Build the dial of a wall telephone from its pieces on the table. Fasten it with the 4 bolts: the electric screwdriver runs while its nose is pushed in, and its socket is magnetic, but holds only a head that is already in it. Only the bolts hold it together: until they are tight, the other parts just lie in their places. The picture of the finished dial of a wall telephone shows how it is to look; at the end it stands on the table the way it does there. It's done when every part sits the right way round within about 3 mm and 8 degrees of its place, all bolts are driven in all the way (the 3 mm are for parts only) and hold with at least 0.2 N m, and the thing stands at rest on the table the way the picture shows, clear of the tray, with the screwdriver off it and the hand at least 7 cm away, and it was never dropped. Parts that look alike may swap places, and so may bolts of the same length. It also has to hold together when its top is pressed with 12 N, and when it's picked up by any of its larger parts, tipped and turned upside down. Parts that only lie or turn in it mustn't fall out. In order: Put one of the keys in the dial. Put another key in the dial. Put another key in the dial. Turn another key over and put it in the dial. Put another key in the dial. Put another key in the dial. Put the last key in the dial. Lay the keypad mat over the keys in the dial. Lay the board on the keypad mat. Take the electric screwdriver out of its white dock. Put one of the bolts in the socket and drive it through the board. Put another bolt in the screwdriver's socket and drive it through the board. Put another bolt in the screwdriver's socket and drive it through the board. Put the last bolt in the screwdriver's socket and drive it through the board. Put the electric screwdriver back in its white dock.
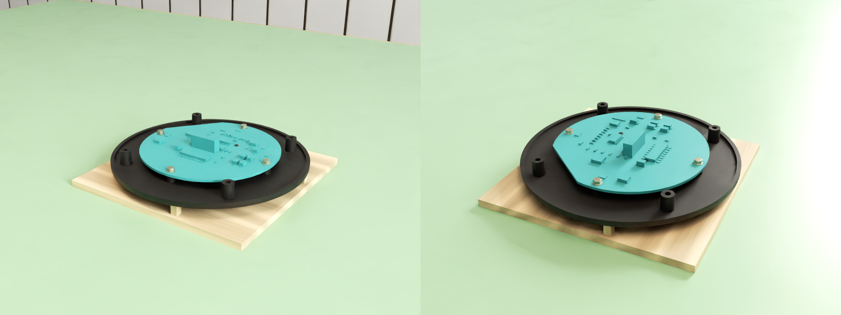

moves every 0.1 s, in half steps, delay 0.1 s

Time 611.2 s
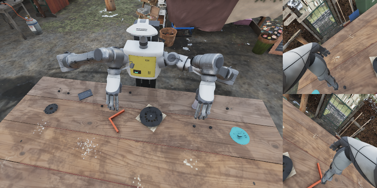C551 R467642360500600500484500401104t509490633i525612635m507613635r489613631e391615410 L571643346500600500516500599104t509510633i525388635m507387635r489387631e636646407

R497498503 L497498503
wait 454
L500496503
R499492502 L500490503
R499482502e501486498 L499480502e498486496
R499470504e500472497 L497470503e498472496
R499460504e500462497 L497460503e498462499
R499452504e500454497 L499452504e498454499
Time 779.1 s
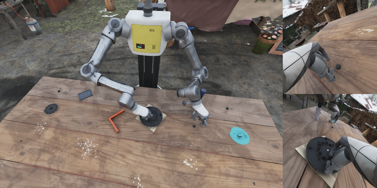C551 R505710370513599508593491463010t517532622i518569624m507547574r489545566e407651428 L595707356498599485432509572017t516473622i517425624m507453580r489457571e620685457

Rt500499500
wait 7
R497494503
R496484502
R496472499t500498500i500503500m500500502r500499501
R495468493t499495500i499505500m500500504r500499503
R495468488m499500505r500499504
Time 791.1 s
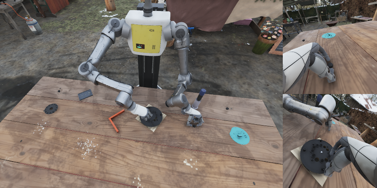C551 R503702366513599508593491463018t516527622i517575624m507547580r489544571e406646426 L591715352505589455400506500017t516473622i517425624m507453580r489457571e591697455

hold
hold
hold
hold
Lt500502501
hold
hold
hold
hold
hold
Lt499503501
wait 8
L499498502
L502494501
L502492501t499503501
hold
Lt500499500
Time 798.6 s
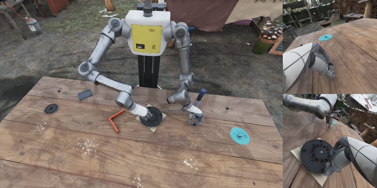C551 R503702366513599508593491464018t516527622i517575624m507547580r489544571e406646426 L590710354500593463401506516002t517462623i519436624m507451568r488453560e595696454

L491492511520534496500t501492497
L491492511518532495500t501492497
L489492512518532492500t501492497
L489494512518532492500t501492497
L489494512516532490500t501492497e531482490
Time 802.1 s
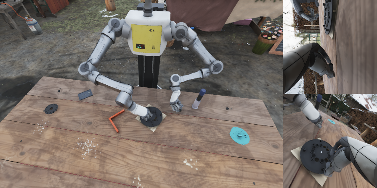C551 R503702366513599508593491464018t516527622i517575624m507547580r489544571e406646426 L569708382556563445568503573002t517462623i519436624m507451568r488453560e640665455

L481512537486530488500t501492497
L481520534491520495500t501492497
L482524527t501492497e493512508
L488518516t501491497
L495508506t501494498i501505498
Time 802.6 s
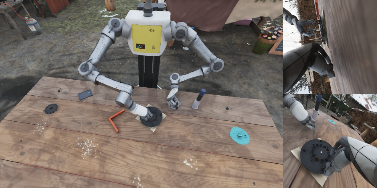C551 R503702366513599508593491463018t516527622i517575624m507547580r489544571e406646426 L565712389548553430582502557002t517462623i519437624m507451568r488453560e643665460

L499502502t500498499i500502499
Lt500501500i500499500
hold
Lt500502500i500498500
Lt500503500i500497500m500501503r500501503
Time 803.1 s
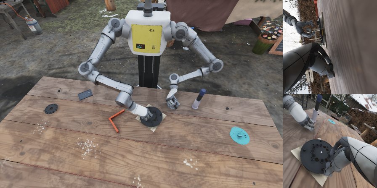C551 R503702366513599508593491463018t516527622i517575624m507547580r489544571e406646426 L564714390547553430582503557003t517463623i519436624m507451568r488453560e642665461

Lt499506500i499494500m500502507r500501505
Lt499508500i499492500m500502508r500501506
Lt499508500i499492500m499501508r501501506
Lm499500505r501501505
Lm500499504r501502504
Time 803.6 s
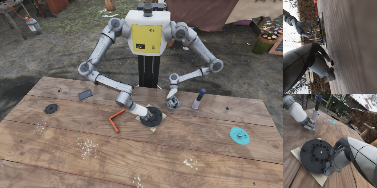C551 R503702366513599508593491463018t516527622i517575624m507547580r489544571e406646426 L564714390547553430582503557014t516471623i518427624m507454576r489454567e642665461

Lm500499502
hold
Lr500500501
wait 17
L499496502
L502484501503498503500
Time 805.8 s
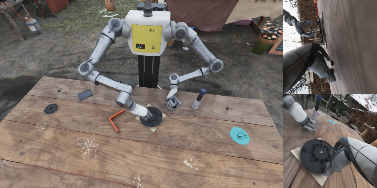C551 R503702366513599508593491463018t516527622i517575624m507547580r489544571e406646426 L564714390547553430582503557019t516474623i517425624m507453580r490456571e642665461

L503474500509496505500
L501474498516492512500
L501480498521490518500
L501484498524488524500
L501484498526488525500
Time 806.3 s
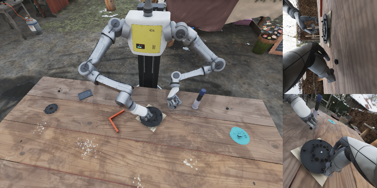C551 R503702366513599508593491463018t516527622i517575624m507547580r489544571e406646426 L565710390545566440578503562019t516474623i517425624m507453580r490456571e644662459

L501484498526488525500
L503486500524488524500e515466486
L504488498523488525500
L504490498523488528500
L504492498523488528500
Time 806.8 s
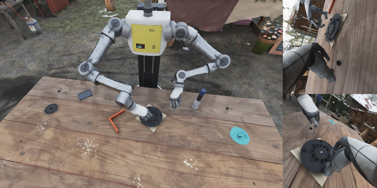C551 R503702366513599508593491463018t516527622i517575624m507547580r489544571e406646426 L565708390532587462569505572019t516474623i517425624m507453580r490456571e648654457

L504492498523488528500
L504492498520486528500
L507494498519486530500
L506496500519488530500
L507496498519488530500
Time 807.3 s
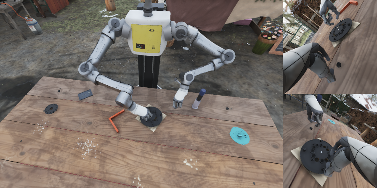C551 R503702366513599508593491463018t516527622i517575624m507547580r489544571e406646426 L566707390510598484558507581019t516474623i517425624m507453580r490456571e653646458

L507498498516488530500
L507498498515488529500
L506500500511492523500
L503500500508494515500
hold
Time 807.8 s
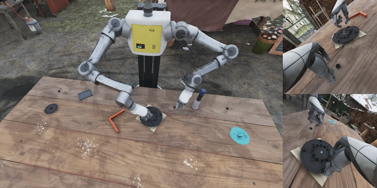C551 R503702366513599508593491463018t516527622i517575624m507547580r489544571e406646426 L567707389487599497549509587019t516474623i517425624m507453580r490456571e656640462

hold
hold
L499498504499500502500
hold
L499498502
hold
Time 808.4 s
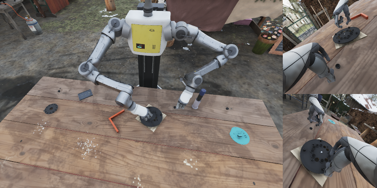C551 R503702366513599508593491463018t516527622i517575624m507547580r489544571e406646426 L567707390485599498548509587019t516474623i517425624m507453580r490456571e657640464

hold
hold
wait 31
L495502506
L488510511
L482518514
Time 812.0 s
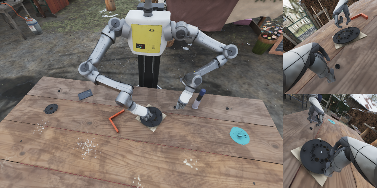C551 R503702366513599508593491463018t516527622i517575624m507547580r489544571e406646426 L566707390485599498548509587019t516474623i517425624m507453580r490456571e657640463

L480524514e487530497
L484528512500500497500
L491526508
L496520505
L497510503
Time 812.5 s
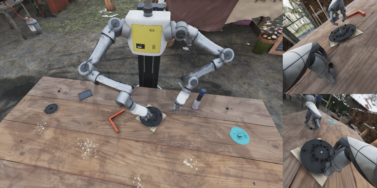C551 R503702366513599508593491463018t516527622i517575624m507547580r489544571e406646426 L563714392486599498548509587019t516474623i517425624m507453580r490456571e654647464

L499504502
hold
hold
L499500502
hold
hold
hold
hold
hold
hold
Lt500499500
hold
hold
hold
hold
hold
Lt500500501
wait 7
L499496502
L499494502
hold
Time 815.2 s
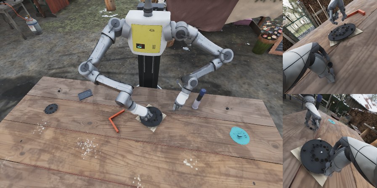C551 R503702366513599508593491463018t516527622i517575624m507547580r489544571e406646426 L563715392486599498548509587018t516473623i517425624m507453580r490456571e653648464

hold
Lt500500499
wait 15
Lt500499500i500502499
Lt501496500i501505499
Li501506500
Lt501496500
Lt501496500i500505500
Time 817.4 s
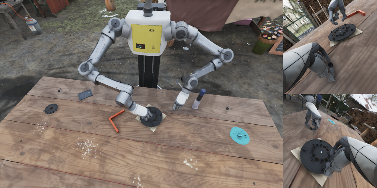C551 R503702366513599508593491463018t516527622i517575624m507547580r489544571e406646426 L563715392486599498548509587014t516470622i518429623m507453580r490456571e653648464

Lt501496500i500505500
Lt500496500i500505500
Lt501496500i501505500
Lt500499501i500501500
Lt500498499i500503498r500500499
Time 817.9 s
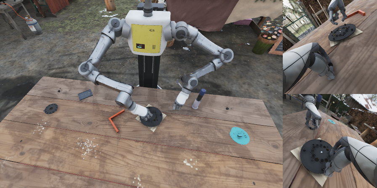C551 R503702366513599508593491463018t516527622i517575624m507547580r489544571e406646426 L562715392486599498548509587006t517465622i518434624m507453580r490456571e654648464

Lt500496498i500505497m500500497r500500497
Lt500496498
Lt500495499i501505499m500500496r500500497
Lt500496499m500500497r500500497
Lt500496499m500500497r500500497
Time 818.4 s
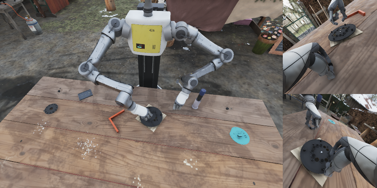C551 R503702366513599508593491463018t516527622i517575624m507547580r489544571e406646426 L562715392486599498548509587005t517465622i519436623m507453577r490456568e654648464

Lt500496499m500500497r500499497
Lm500500497
hold
hold
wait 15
R490492505 L497496503
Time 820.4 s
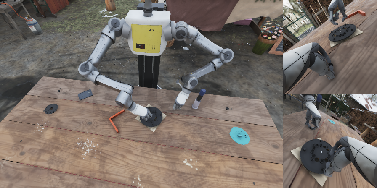C551 R503702366513599508593491463018t516527622i517575624m507547580r489544571e406646426 L562715392486599498548509587004t517465622i519436624m507453572r490455564e654648464

R478482510 L497490503
R457476518500504500500e459480517 L494480500
R433476531500508500500 L487468499t501495499i501506498r499500499
R410480538500514500500 L471462493500506500500t501494499i501507497m500499499r499499498
R402486542501522498500 L450462488500518500500t501493498m500499498
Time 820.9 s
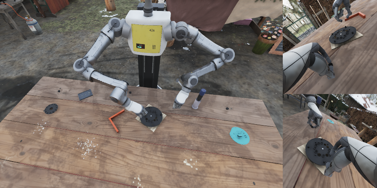C551 R494698369513599507592491461018t516527622i517575624m507547580r489544571e397642430 L561711392486599498548509587004t517464622i519436624m507453572r489455564e654647463

R401490540501528498500 L436466481500528500500i501508496m500499497r500499498
R400496538500534500500 L434474482500534500500r500499498
R402500536500536500500 L438482483500536500500m500500498
R406502537501538498500 L444486485502536501500
R409502537502538501500 L445488487502536501500r500500499
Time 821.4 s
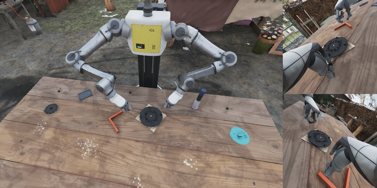C551 R466696380515599503576490436018t516527622i517575624m507547580r489544571e377642451 L545704387486599502570509571004t517464622i518436624m507452568r489453561e649643446

R412502537502538501500 L445490487500538500500
R414502537500538500500 L447494485500538500500
R416502538500540500500 L451494486502536501500
R416502538500540500500 L454494486502536501500
R419500535502538501500 L451496486499536502500
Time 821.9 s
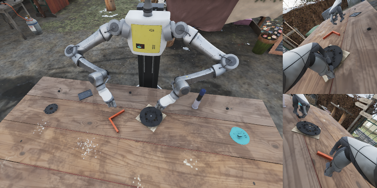C551 R443696389515599498548490413018t516527622i517575624m507547580r489544571e365643476 L531702384487599507590508544004t517464622i518436624m507452568r489453560e640637427

R421500535502538501500 L451498486499536502500
R424502535500538500500 L451500486500536500500
R424504535499540502500 L451500486500536500500e438470435
R424502535500540503500 L448500486500536500500
R423500533502540501500 L448502486500536500500
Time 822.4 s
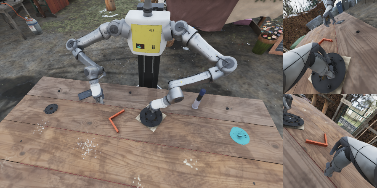C551 R423697398514599493515490402018t516527622i517575624m507547580r489544571e360642497 L518703380490599510599509512004t517464622i518436624m507452568r489453560e627629411

R423500530500538500500 L448506486500536500500
R424502532500538500500 L454510486500532500500
R424504535500540503500 L462516488500522500500
R424506535500540503500e502494547 L477518493500510500500
R426506533500540503500 L490510499500504500500
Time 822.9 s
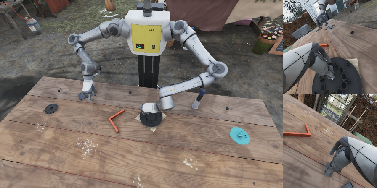C551 R402697407511599489480491402018t516527622i517575624m507547580r489544571e360639513 L506706376493599513599509485004t517464622i518436624m507452568r489453560e610631400

R426504533502540501500 L500502500
R426506533500540500500
R424506535499538502500
R426508533500540503500 Lt500494499
R424506532502540501500e507502522 Lt500494499
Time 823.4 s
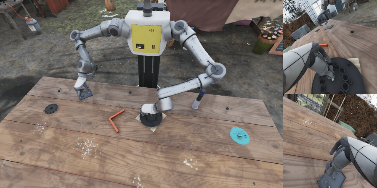C551 R384698414507599485451491413018t516527622i517575624m507547580r489544571e361637525 L505707376493599513598509485004t517464622i518436624m507452568r489453560e608632399

R424506529502540501500 Lt500494499
R424504532502540501500
R426504533500540503500
R426504533500540503500e505506512
R427506534502540501500
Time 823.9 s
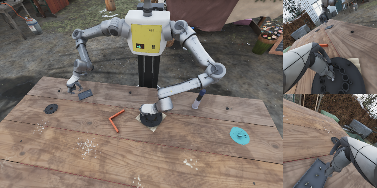C551 R362700423501599484421491439018t516527622i517575624m507547580r489544571e363638532 L505707376493599513598509485004t517464622i518436624m507452568r489453560e608632399

R426504533502538501500
R424504532502540501500 Lt500494498
R421506532502540501500e503512497 Lt500494498
R421506532502540501500 Lt500494498
R420506531502540501500 Lt500494498
